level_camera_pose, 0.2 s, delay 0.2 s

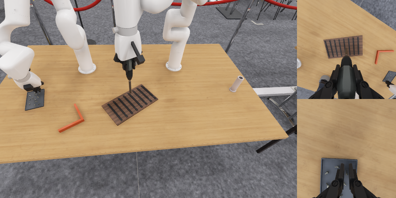R -646 712 646, -13 95 30, 91 0 41, 11. L -62 422 547, 1 100 0, -83 0 -56, 30. Camera 1514, 4 77 64, 100 -6 0
R338678411487595530591500541011 L484606387501600500417500444030

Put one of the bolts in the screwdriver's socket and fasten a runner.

R338678411487595530591500541010 L465607381500600500423500436000
